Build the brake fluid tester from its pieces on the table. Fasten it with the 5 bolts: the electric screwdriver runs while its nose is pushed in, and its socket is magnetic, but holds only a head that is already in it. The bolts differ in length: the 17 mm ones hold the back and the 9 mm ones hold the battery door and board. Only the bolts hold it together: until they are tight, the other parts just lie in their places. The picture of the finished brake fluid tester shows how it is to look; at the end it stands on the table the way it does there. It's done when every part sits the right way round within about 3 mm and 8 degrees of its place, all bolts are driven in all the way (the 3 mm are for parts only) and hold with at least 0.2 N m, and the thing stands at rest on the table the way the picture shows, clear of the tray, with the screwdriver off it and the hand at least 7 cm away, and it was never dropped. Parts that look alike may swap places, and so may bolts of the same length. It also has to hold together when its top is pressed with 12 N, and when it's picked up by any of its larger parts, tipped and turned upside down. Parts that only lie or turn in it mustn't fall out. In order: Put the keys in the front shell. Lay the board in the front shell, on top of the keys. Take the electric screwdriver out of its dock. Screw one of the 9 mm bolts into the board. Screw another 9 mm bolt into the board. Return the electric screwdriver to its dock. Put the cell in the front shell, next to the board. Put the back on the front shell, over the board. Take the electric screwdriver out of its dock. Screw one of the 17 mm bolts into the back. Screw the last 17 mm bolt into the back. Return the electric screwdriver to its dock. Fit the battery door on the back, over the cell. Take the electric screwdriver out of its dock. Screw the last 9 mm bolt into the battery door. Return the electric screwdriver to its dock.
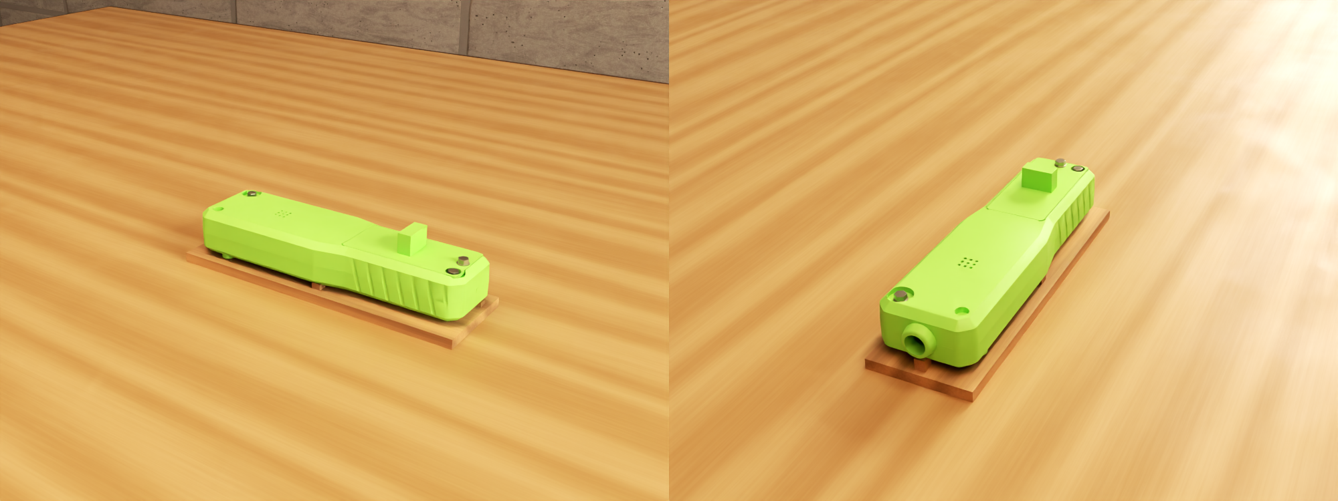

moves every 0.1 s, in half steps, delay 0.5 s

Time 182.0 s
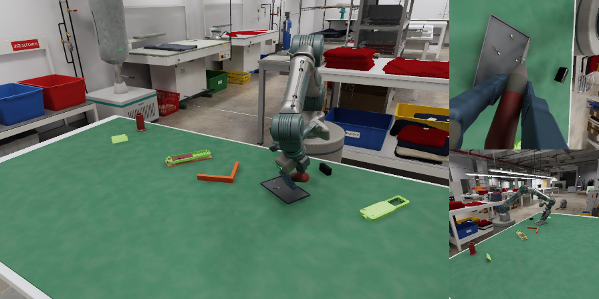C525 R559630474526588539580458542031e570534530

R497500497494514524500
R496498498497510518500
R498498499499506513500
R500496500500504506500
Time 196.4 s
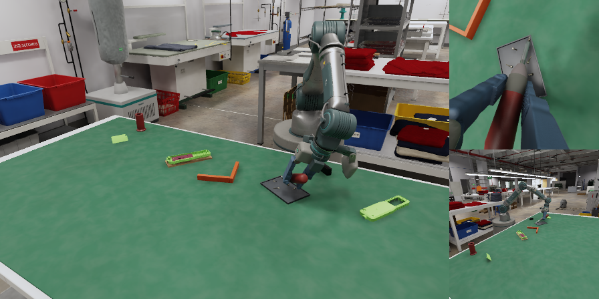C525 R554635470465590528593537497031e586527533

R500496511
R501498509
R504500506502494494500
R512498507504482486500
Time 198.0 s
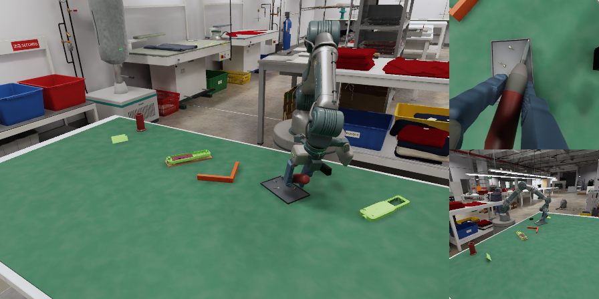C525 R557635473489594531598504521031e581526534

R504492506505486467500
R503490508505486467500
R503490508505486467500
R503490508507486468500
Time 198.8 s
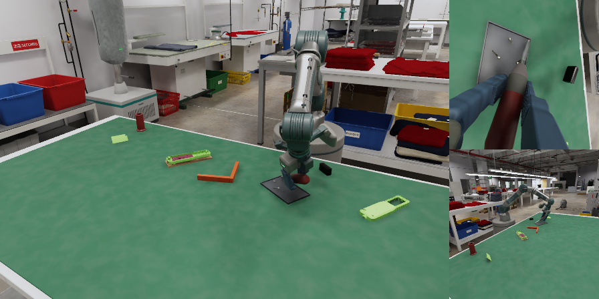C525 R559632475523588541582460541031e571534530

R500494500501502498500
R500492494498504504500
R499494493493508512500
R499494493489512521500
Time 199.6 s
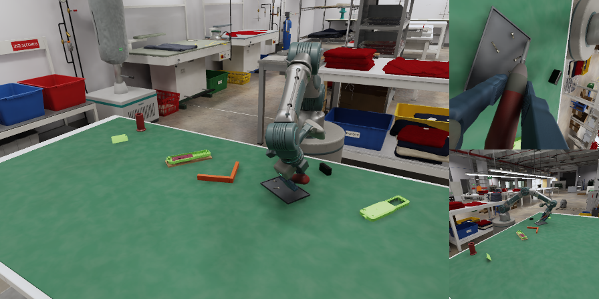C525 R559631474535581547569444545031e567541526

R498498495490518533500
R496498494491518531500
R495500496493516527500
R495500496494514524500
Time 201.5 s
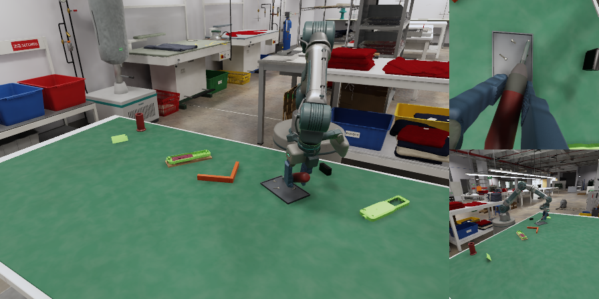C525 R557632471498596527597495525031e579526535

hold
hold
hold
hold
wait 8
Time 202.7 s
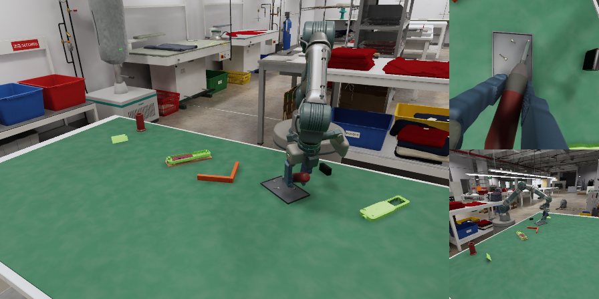C525 R557632471498596527597495525031e579526535

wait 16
R501488503
R501474503
R493452506497500501500
R478434510494498500500
R457432521488498497500
R432450532483496495500
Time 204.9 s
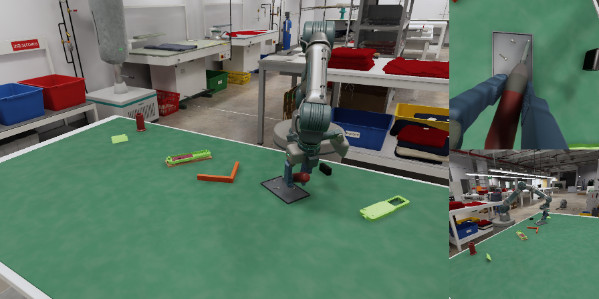C525 R558632471498596528597495525031e579526535

R416468540476496494500
R407474545474496495500
R404472548476496496500
R404474548476496496500
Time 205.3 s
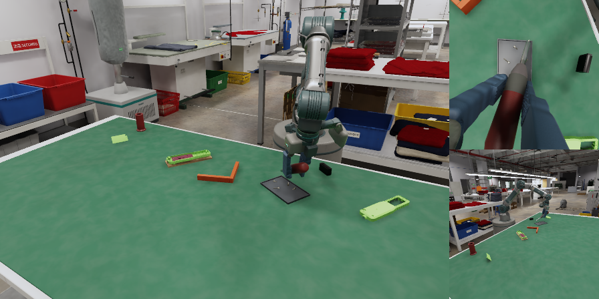C525 R554621472499597523596495526031e578520542

R405478549476494494500
R410482549476494494500
R410484549476496494500
R409486551476496494500
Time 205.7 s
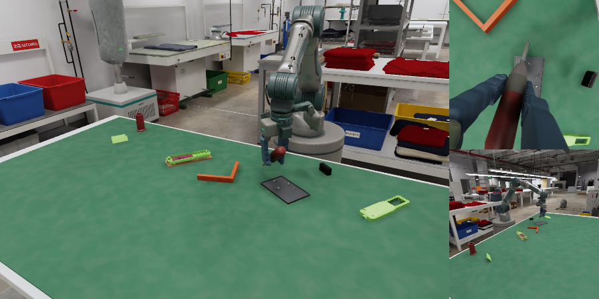C525 R535616481502600506595496530031e572513555

R407484552476496494500
R408484553476496494500
R409486551476496494500
R410488549477494493500
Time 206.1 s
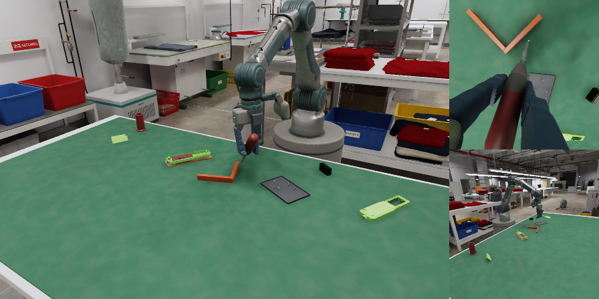C525 R517613491508599489594496534031e565509566

R410490549477494493500
R409490551479494493500
R408490553479496493500
R407490550477496493500
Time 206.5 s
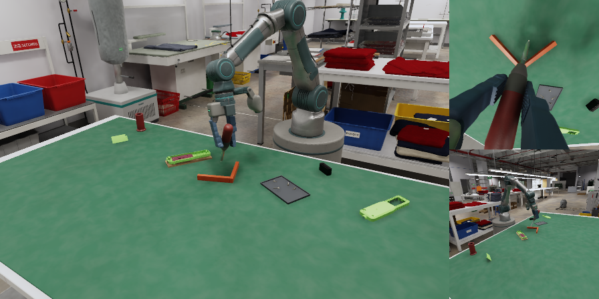C525 R498610501513595473593498538031e556510573

R408492548477496493500
R409492546477496493500
R413492546480496491500
R420492545482496492500
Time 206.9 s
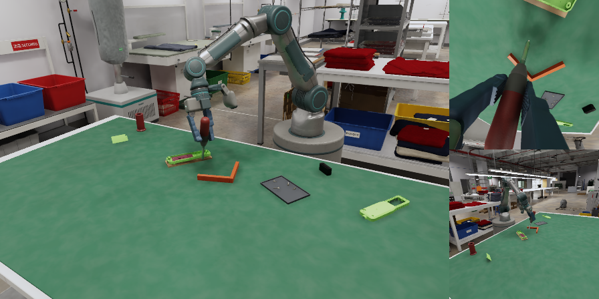C525 R479609511521589459591499542031e543515578

R434494539483496495500
R448496530486496496500
R463496521491498496500
R475496513494500498500
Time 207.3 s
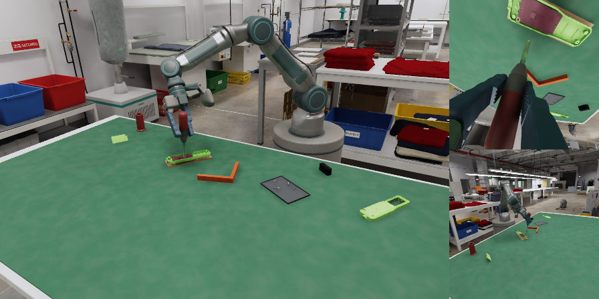C525 R460608521528580447589499546031e527526583

R486496507496500500500
hold
hold
R502496501500500500500
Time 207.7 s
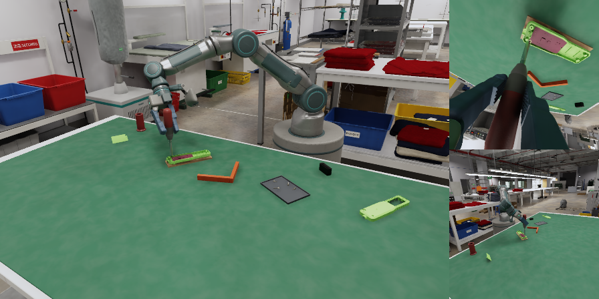C525 R448608527533573440588500548031e516537587

hold
hold
R504496502
hold
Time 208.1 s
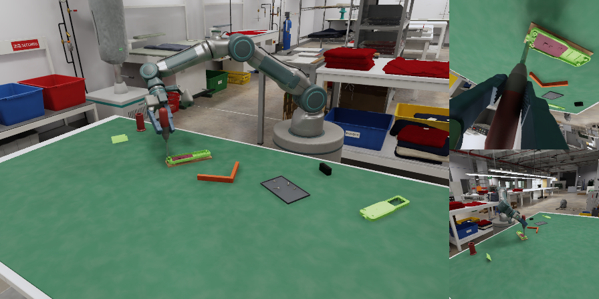C525 R446608528533572439588501548031e515539587

hold
hold
hold
hold
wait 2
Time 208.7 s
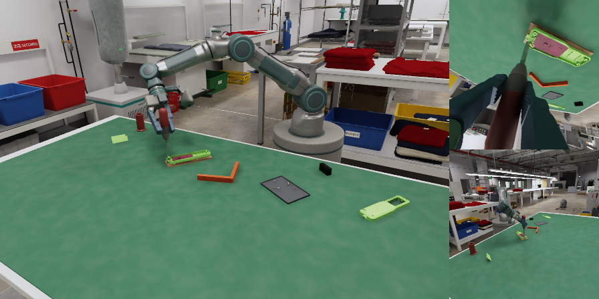C525 R446608528533572439588501548031e514539587

hold
hold
hold
hold
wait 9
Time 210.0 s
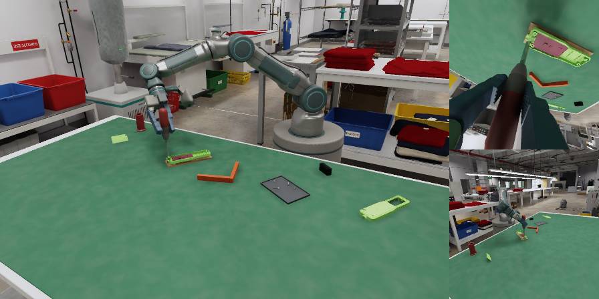C525 R446608528533572439588501548031e514539587

hold
hold
hold
hold
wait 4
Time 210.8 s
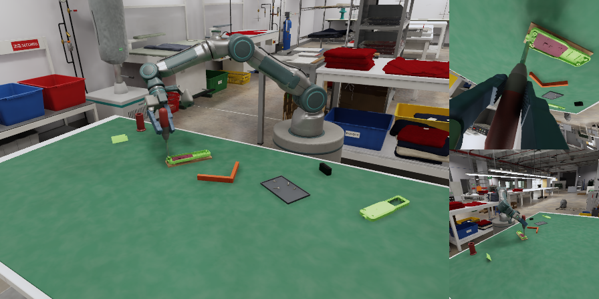C525 R446608528533572439588501548031e514539587

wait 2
R504496502
R512498497
R520498493
R529498488
R529498488
R521504491
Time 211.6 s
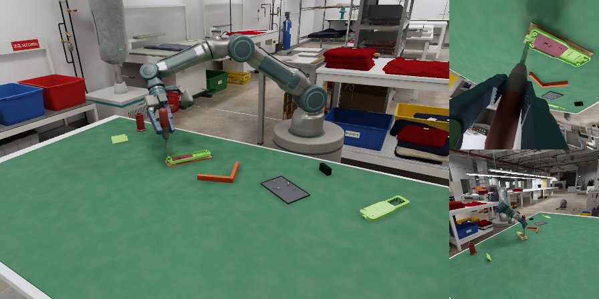C525 R446608528533572439588500548031e514539587

R512504497
hold
R504498502
hold
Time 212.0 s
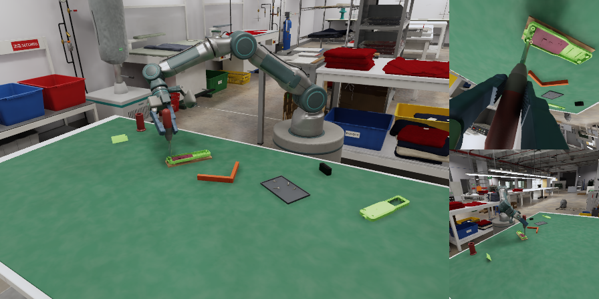C525 R450609526533572439588501548031e517536586

R502496501
hold
hold
hold
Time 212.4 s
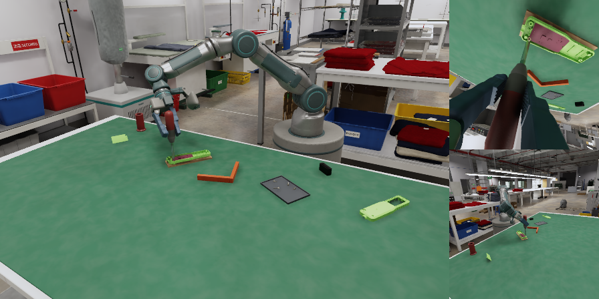C525 R451610525533572439588501548031e518535586

R504500502
R503502503
R501502503498500499500
R499500502
R502502501
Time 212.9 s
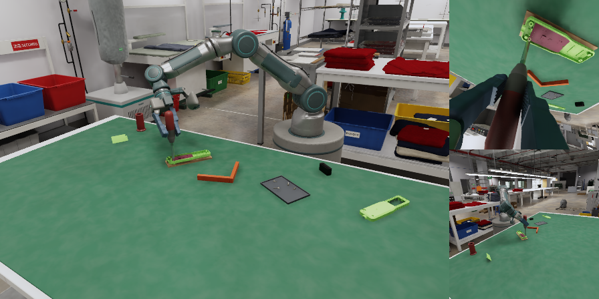C525 R451610525533572439588501548031e518535586

R504502500
R504496502
hold
hold
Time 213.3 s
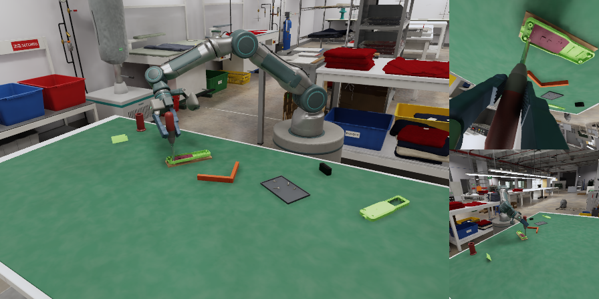C525 R451611525534571439587500548031e517536586

hold
hold
hold
hold
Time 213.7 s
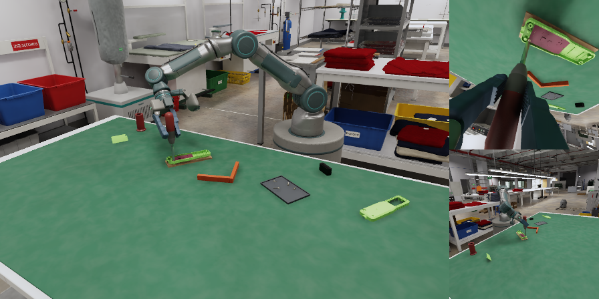C525 R451612525534571439588500548031e517536586

hold
hold
R504496500
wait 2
R502498501
hold
R503500499
hold
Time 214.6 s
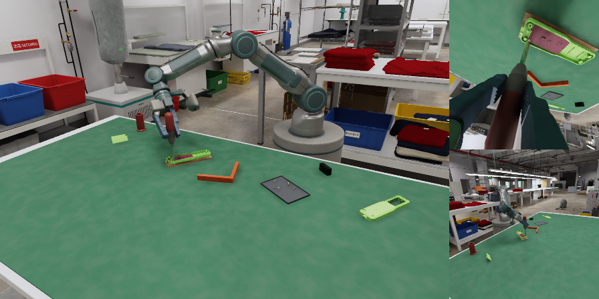C525 R451612525534571438588500548031e517536586

R505498498
R506498502
hold
R502498505
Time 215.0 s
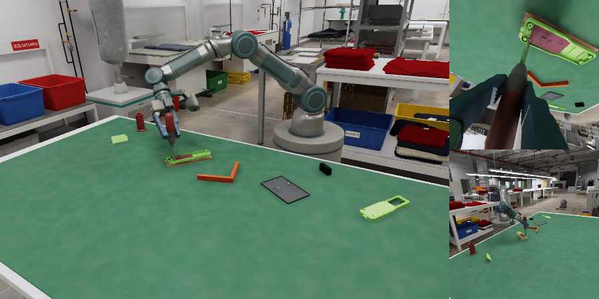C525 R451612525534571439588500548031e517536586

hold
R500500504
R499500502
R500498500
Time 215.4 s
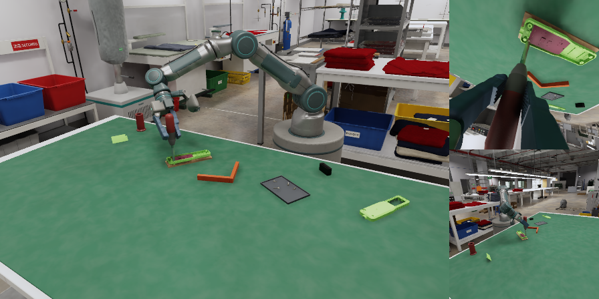C525 R452613525533571438588501548031e517536586

R501498498
R503498497
hold
R504496500
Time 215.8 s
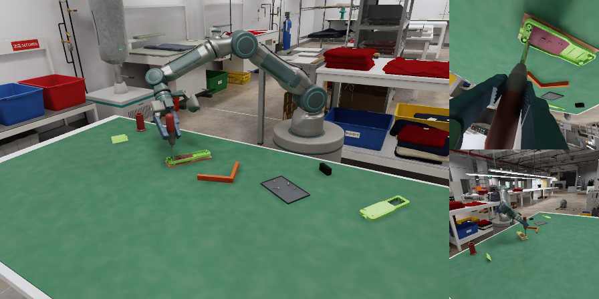C525 R451613525534571438587501548031e517536586

R506496502
hold
R503496503
hold
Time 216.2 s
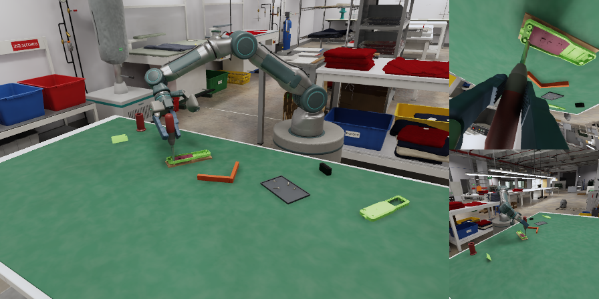C525 R451613525534571439588500548031e517536586

hold
R502496501
hold
hold
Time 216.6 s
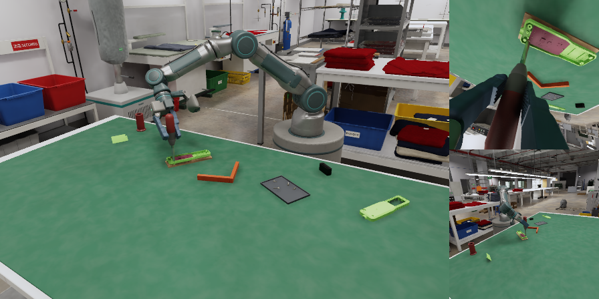C525 R452613525533571438588501548031e517536586

hold
hold
hold
R502496501
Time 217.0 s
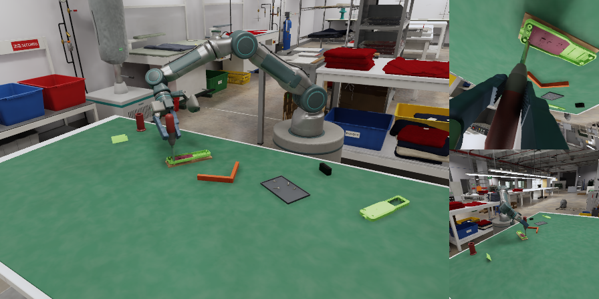C525 R451613525534571438587500548031e517536586

R503498499
hold
R504498500
R506496502
R505498504
R502496505
R500496504
R498498504
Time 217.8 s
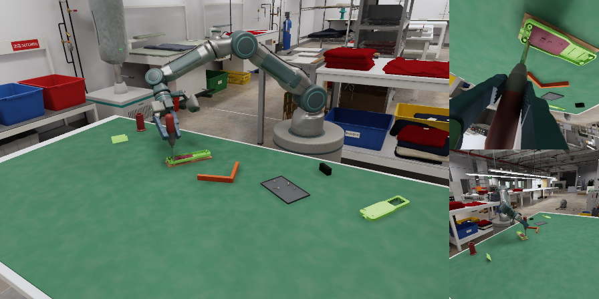C525 R451613525534571439588500548031e517536586

R499498502
R499498497
R502498496
R503498497
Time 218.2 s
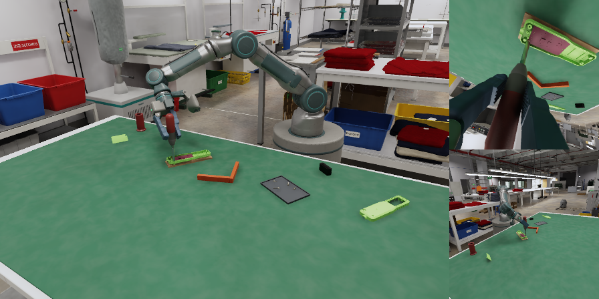C525 R451613525534571438587501548031e517536586

R505498498
R506496500
R506496502
hold
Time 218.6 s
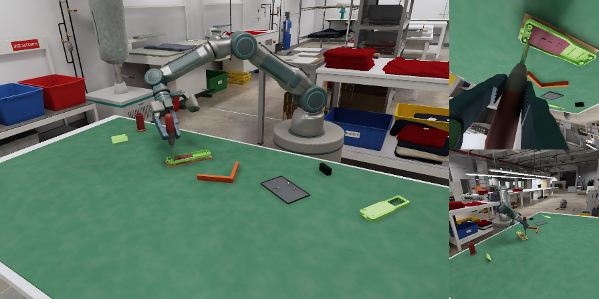C525 R451613525534571439587500549031e517537586

R503496503500500500500
R501496503
hold
R502496501
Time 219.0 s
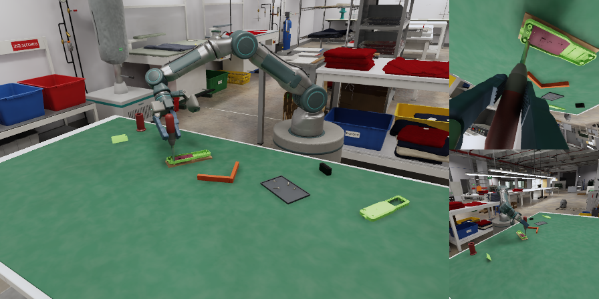C525 R452613525533571439588501548031e517536586

hold
hold
hold
hold
hold
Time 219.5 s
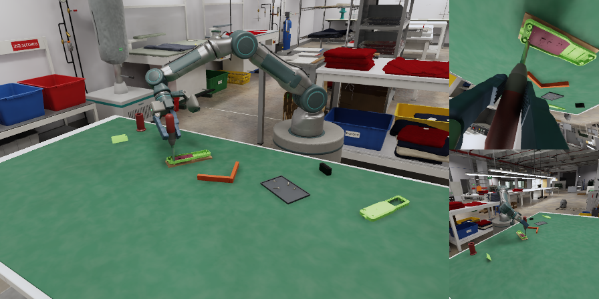C525 R451613525534571438588501548031e517536586

R502500501
R504504502
R506510500
R506514500
R506514500
R506514500
R506516500
R506518500
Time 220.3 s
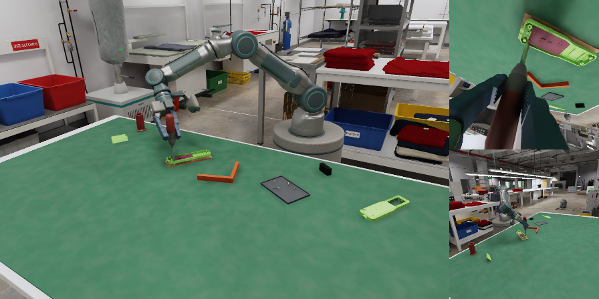C525 R452613525533571438588501548031e517536586

R504520500
hold
R505520498
R507522499
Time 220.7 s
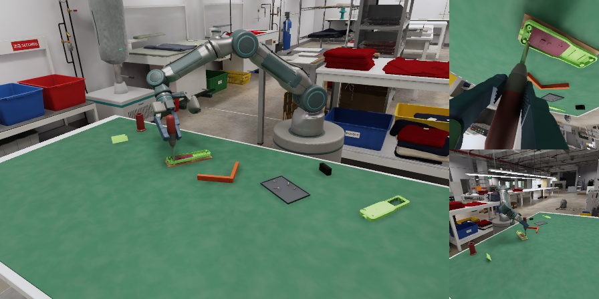C525 R452614525532571438588502548031e517536586

hold
hold
hold
hold
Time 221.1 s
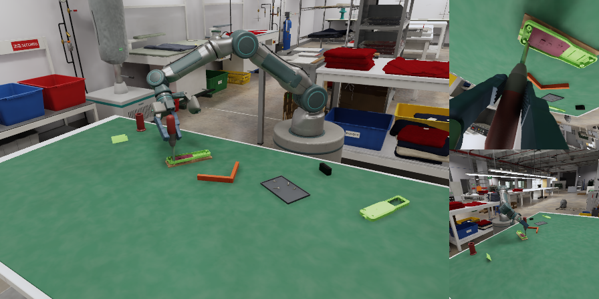C525 R452614525532571438587502548031e517536586

hold
hold
hold
hold
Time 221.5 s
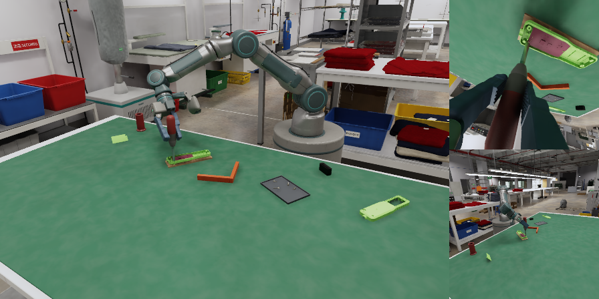C525 R452614525532572438588503548031e517536586

hold
hold
hold
R507520499
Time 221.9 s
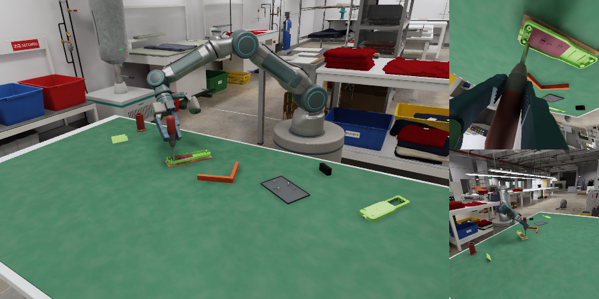C525 R452615525532572438588502548031e517536586

hold
hold
hold
R507520499
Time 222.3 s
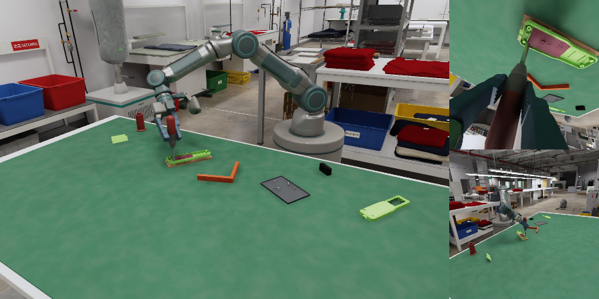C525 R452615525532572438588502548031e517536586

hold
hold
R507520499
hold
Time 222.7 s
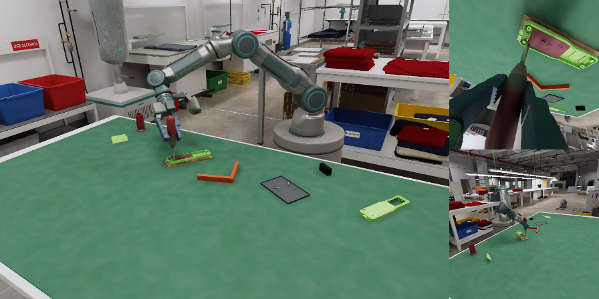C525 R452615525532572438588502548031e517536586

hold
hold
hold
hold
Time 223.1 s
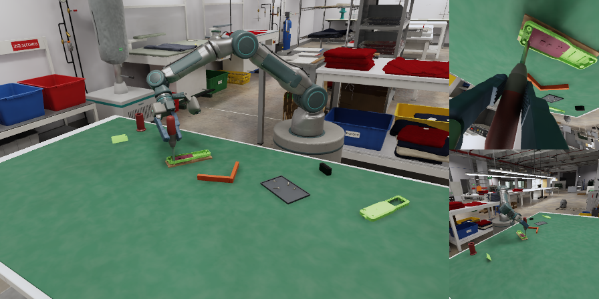C525 R452615525532572438588503548031e517536586

hold
hold
hold
hold
